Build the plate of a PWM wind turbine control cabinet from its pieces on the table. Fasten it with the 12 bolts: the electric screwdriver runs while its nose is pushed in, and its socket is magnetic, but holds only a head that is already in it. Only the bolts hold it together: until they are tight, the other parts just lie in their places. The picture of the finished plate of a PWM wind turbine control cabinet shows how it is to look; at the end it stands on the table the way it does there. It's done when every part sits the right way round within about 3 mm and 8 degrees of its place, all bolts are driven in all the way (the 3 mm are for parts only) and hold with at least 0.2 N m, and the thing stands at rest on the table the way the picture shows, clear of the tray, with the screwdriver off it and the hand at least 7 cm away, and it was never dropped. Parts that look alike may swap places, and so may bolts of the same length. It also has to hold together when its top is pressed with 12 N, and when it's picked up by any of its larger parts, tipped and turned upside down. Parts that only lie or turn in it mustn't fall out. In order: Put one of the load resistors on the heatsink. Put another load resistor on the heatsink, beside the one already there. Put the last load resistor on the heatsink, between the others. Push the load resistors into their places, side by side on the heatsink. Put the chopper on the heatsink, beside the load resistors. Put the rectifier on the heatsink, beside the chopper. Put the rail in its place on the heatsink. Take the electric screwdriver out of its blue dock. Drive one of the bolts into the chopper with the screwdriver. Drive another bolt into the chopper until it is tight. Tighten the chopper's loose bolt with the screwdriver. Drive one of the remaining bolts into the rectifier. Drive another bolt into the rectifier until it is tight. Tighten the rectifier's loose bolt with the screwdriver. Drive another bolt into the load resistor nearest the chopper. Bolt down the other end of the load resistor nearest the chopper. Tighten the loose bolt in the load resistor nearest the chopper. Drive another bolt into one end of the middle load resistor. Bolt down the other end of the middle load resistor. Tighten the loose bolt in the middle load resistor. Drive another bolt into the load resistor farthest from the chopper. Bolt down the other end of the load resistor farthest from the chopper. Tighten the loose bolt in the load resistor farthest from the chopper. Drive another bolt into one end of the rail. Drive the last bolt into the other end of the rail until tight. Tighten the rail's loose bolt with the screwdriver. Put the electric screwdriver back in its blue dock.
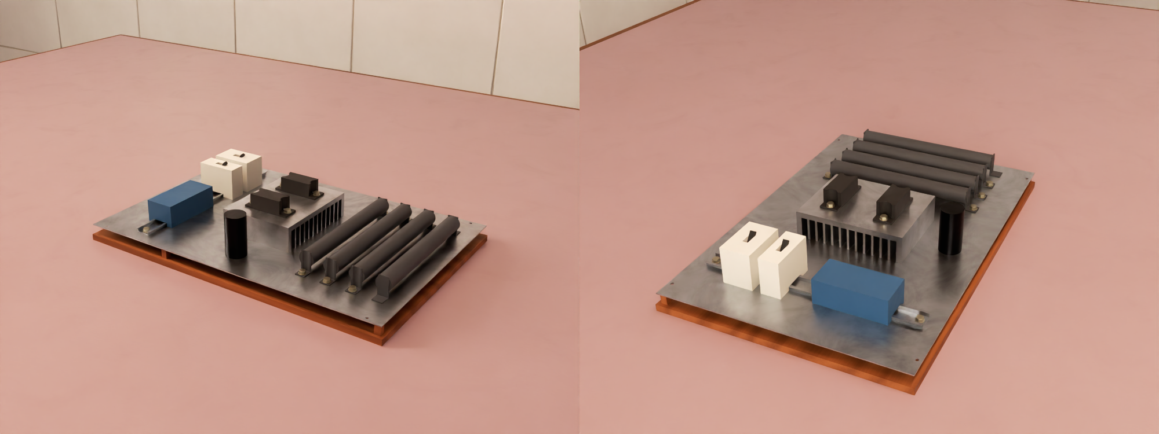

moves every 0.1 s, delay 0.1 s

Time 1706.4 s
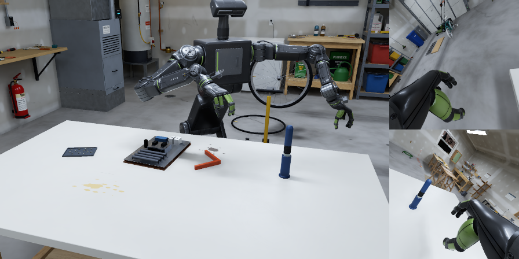C521 R528615593522594474559466427060t516509624i524584625m507585625r490540566l478539559e437605650 L691658672501600497406500467060t515491624i524415626m506416625r490460566l479461560e664574734

hold
hold
hold
hold
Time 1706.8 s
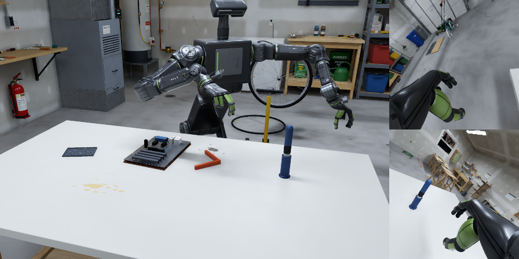C521 R528615593522594474559466427060t516509624i524584625m506585625r490540566l478539559e437605650 L691658672501600497406500467060t515491624i524415626m506416625r490460566l479461560e664574734

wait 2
Ri500501500
Rt516509501i500510499m500504501r500500501
Rt541529495i501528494m500517501r500499516l500500506
Rt552552479i502544483m499540496r497525547l497508530
Rt536568461i502544475m498553484r493577546l487545544
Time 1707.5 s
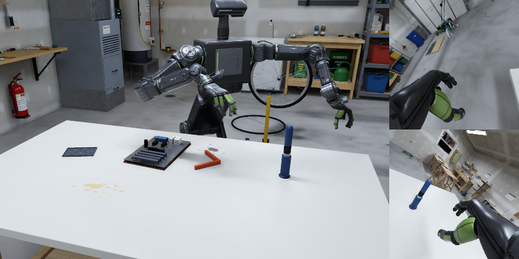C521 R528615593522594474559466427059t546526623i525605622m507597627r490538577l479538564e437605650 L691658672501600497406500467060t515491624i524415626m506416625r490460566l479461560e664574734

Rt498568455i501525483m498542481r493597515l478573524
Rt483545469i500510492m499522485r496577482l485569496
Rt486519486i500506494m499510491l494536484
Rt493505498m500507493r500509491l500514488
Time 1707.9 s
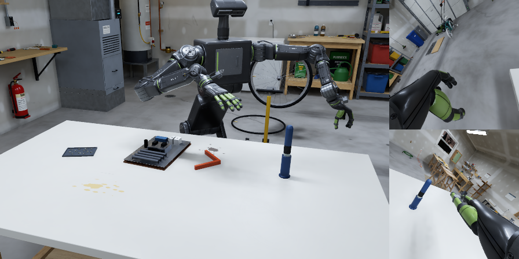C521 R528615593522594474559466427027t560602575i526640601m505647608r483640603l459613594e437605650 L691658672501600497406500467060t515491624i524415626m506416625r490460566l479461560e664574734

Rt497501500r500503496l501507494
Rr500501498l501505496
Rt501500500l501502498
Rt499501500
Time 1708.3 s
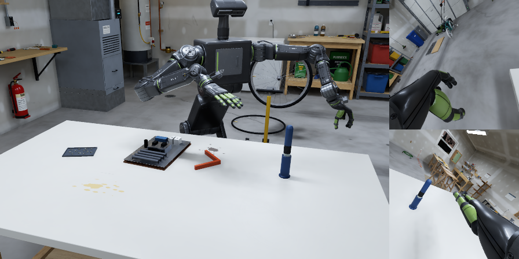C521 R528615593522594474559466427030t557603574i526644597m505653602r483645597l460623586e437605650 L691658672501600497406500467060t515491624i524415626m506416625r490460566l479461560e664574734

hold
Rt499500500
Rt497501500
Rt499500500
